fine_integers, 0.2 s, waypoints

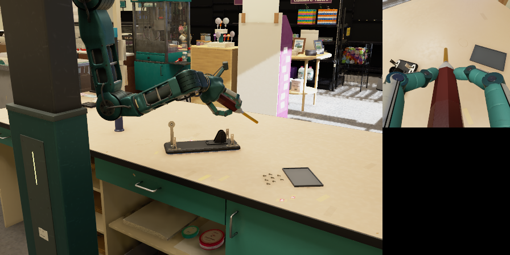R 402 -300 233, 72 -30 -62, -65 -61 -46, 24, tips 0 -21 151, 18 11 151, -16 9 151. Base. Camera -717 -969 543, 76 58 -28, 60 -80 -1
40164,-29974,23254,-23965,13372,-13151,2404,0,-2126,15097,1839,1061,15090,-1600,924,15126,0,0,0

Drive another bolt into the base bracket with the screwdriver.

38032,-31402,23242,-23244,14745,-14885,890,-100,475,13612,140,-1338,13691,223,-1189,13693,-3,0,0
